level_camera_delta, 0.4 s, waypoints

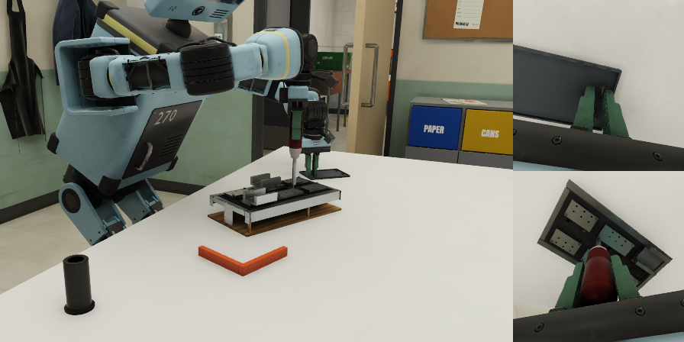R 104 209 1183, 0 100 0, -6 0 -100, 33. L 193 407 1546, 0 100 1, -94 1 -33, 12. Base. Camera 422, 0 25 97, 100 -2 0

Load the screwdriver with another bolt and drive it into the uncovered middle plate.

R500502500500500500467 L499499500500500500498 B500500500
